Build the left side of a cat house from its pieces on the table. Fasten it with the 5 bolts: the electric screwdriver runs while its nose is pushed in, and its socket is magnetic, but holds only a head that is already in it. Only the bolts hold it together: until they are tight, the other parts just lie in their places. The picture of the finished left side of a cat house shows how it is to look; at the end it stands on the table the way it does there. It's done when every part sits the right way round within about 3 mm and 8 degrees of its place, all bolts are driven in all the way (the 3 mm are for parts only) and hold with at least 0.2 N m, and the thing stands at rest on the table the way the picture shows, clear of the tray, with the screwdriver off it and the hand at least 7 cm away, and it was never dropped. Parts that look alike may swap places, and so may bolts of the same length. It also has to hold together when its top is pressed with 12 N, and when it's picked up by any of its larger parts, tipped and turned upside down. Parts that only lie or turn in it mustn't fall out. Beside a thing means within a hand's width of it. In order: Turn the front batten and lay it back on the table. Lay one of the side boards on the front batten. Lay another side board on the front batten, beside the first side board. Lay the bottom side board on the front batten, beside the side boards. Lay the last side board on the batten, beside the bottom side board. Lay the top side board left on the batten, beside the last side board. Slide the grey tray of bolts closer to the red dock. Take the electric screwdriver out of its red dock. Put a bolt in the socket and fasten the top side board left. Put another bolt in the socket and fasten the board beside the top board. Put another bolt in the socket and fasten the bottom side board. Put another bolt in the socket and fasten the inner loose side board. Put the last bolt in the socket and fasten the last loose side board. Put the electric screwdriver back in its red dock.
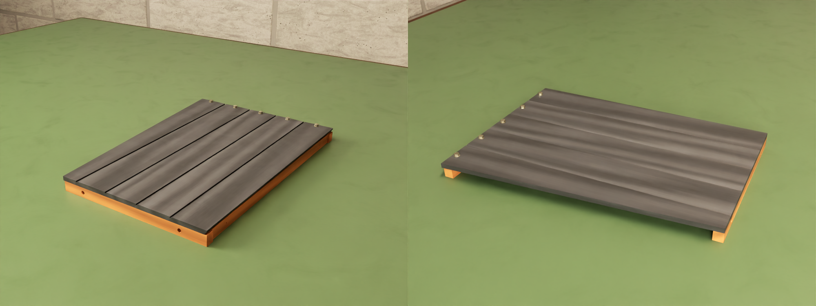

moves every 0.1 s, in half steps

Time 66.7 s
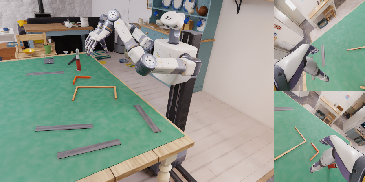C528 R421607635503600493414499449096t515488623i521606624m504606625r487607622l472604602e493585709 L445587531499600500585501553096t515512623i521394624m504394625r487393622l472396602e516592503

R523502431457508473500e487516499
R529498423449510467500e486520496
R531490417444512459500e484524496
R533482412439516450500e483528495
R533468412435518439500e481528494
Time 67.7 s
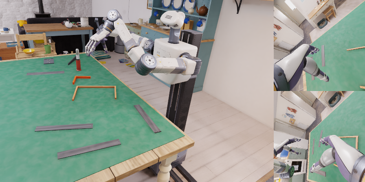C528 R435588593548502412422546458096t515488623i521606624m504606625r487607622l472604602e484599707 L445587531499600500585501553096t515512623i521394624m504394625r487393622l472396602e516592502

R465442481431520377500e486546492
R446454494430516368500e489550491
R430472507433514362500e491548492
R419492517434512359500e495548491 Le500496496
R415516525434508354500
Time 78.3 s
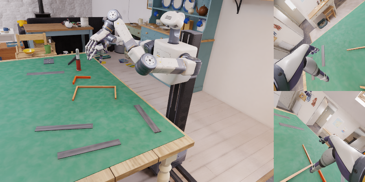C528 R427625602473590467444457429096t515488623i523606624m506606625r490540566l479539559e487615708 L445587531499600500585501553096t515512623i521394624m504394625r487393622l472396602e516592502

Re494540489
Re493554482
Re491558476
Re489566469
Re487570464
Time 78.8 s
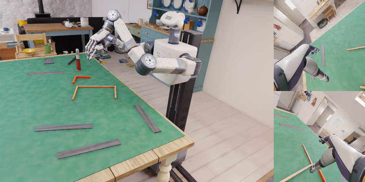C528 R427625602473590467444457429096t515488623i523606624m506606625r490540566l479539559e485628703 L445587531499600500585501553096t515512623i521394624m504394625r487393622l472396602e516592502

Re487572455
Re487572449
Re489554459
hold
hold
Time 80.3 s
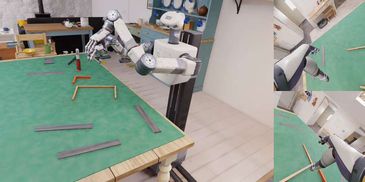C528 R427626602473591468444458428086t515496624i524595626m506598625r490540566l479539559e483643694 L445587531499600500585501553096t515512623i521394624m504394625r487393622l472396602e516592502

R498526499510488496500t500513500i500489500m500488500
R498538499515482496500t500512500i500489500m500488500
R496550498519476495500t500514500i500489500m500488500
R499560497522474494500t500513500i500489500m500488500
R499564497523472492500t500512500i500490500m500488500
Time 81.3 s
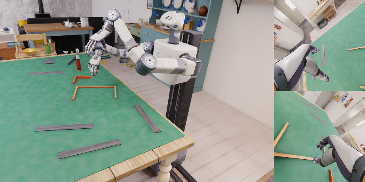C528 R427653602492599490479488403037t515521624i524572625m506573625r490540566l479539559e478639691 L445587531499600500585501553096t515512623i521394624m504394625r487393622l472396602e516592502

R499564497514466493500t501514497i499493498m500493498l501500497
R498562499511466494500t500498501i500502501m500501501r500500501l500500501
R500558500509468495500l500500502
R500550500507474494500i501505501l500500502
R500538500506480496500
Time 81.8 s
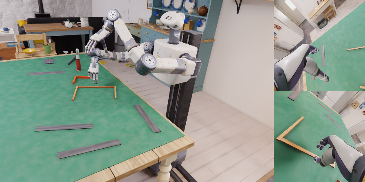C528 R428669603500600498508498400034t515522624i524572625m506572625r490540566l479539559e475644685 L445587531499600500585501553096t515512623i521394624m504394625r487393622l472396602e516592502

R498524499505488498500
R500512500503494499500
hold
hold
R500500500
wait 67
R500502500
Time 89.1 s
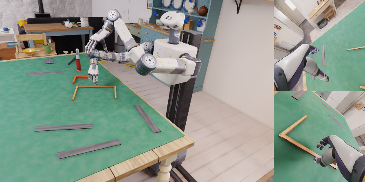C528 R428671603501600500513500401035t515522625i524572625m506572625r490540566l479539559e474645683 L445587531499600500585501553096t515512623i521394624m504394625r487393622l472396602e516592502

R500506500
R499512502
R499520502
R499528502
R500532500499500502500
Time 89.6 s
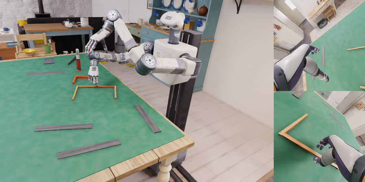C528 R428674603501600500513500401035t515522625i524572625m506572625r490540566l479539559e475646683 L445587531499600500585501553096t515512623i521394624m504394625r487393622l472396602e516592502

R500530500
R500522500
R500514500
hold
hold
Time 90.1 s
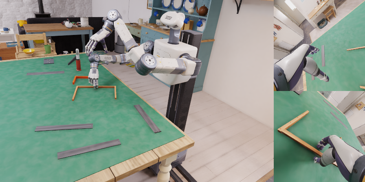C528 R428680603500600500513500401035t515522624i524572625m506572625r490540566l479539559e476647683 L445587531499600500585501553096t515512623i521394624m504394625r487393622l472396602e516592502

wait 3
Rt500499500
hold
hold
Rt500505500i500496500m500495500
hold
Ri500496500m500495500
Rt500505500i500496500m500495500
Rt500505500i500496500m500495500
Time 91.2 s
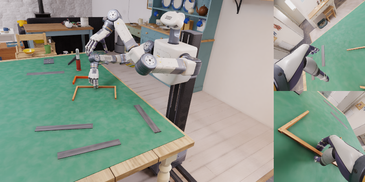C528 R428680603500600500513500401027t515525625i524567625m506566625r490540566l479539559e476647683 L445587531499600500585501553096t515512623i521394624m504394625r487393622l472396602e516592502

Rt500506500i500496500m500495500
Rt500506500i500496500m500495500
Rt500506499i500496500m500495500
Rt500507499i500495500m500495500
Rt500507499i500495500m500499499
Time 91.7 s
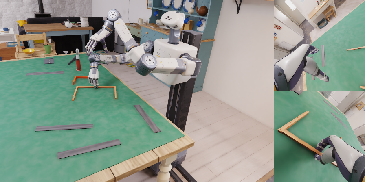C528 R428680603500600500513500401013t515532624i524561625m506559626r490540566l479539559e476647683 L445587531499600500585501553096t515512623i521394624m504394625r487393622l472396602e516592502

Ri500495500
Rt500499500i500495500m500501500
Rt501506498i499497499m500496499
Rt502518493i498492496m500490496r500500497l500500498
Rt503529487i497487494m499486493
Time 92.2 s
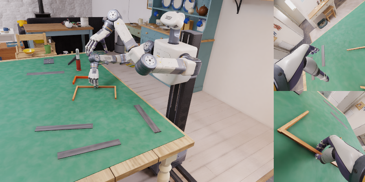C528 R428680603500600500513500401007t515535624i524557625m506557625r490540565l479539558e476647683 L445587531499600500585501553096t515512623i521394624m504394625r487393622l472396602e516592502

Rt503530487i497486494m499487493r500500497l501500497
Rr500500497
Rr500500497l501501498
Rt504528487r500500497l500500498
R500494500r500500497l500500498
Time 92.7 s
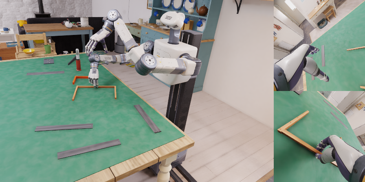C528 R428680603500600500513500401006t515536624i524557625m506557625r490540560l479540555e476647683 L445587531499600500585501553096t515512623i521394624m504394625r487393622l472396602e516592502

R500488500l500500498
R500478500r500501497l500501498
R500472500m499486493l500501498
R498462499l500501498
R500456500r499501499
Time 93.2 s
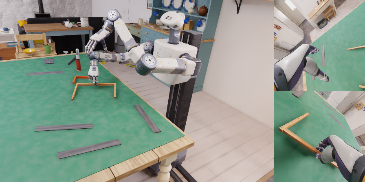C528 R427673603500600500513500401006t515537623i524558625m504558625r491541557l478541552e475645683 L445587531499600500585501553096t515512623i521394624m504394625r487393622l472396602e516592502

R500454500t503527488i497485494l500501499
R500454500m501486493r499501499
R500456500r500502499
R500462500i498484493
R500478500498500499500t503526488
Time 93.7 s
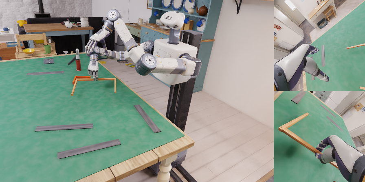C528 R427663603500600500513500401006t515537623i523558625m506558625r490543556l478542551e472642683 L445587531499600500585501553096t515512623i521394624m504394625r487393622l472396602e516592502

hold
Ri497485494
Rm499485492
hold
hold
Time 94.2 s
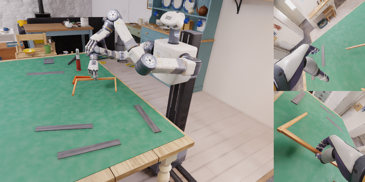C528 R427662603500600499512499401006t515537623i523558625m507558625r490543556l478542551e472642683 L445587531499600500585501553096t515512623i521394624m504394625r487393622l472396602e516592502

hold
hold
hold
hold
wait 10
Rm498484492
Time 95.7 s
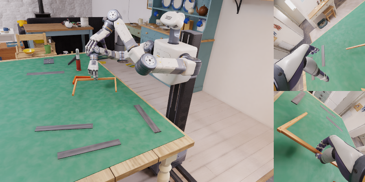C528 R427662603500600499512499401006t515537623i523558625m507558625r490543556l478542551e472642683 L445587531499600500585501553096t515512623i521394624m504394625r487393622l472396602e516592502

hold
Rt504526489
Rm500485492
hold
Rt503526488
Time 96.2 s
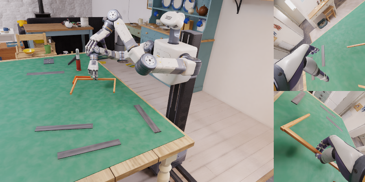C528 R427662603500600499512499401006t515536624i523558625m504557625r490543556l478542551e472642683 L445587531499600500585501553096t515512623i521394624m504394625r487393622l472396602e516592502

hold
hold
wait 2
Rt502526489
hold
hold
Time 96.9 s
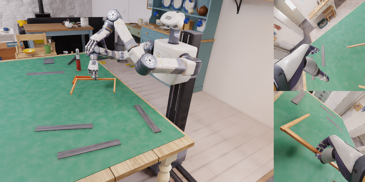C528 R427662603500600499512499401006t515536624i523558625m504557625r490543556l478542551e472642683 L445587531499600500585501553096t515512623i521394624m504394625r487393622l472396602e516592502

hold
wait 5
Rt502526489
hold
hold
hold
